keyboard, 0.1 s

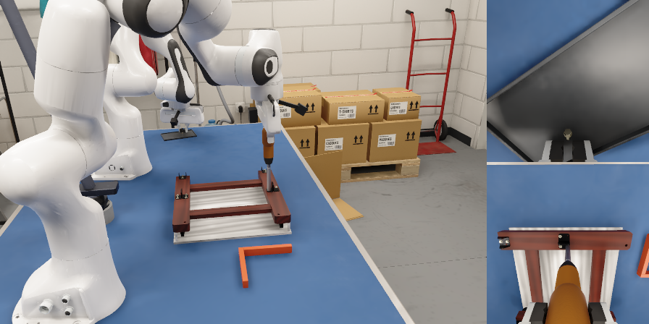R 59 386 1131, 3 100 1, 11 0 -99, 35. L -295 599 1871, 0 100 0, -97 0 23, 8. Camera 618, -1 38 93, 100 3 0

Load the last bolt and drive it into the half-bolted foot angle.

R> f1 x35 L> f1
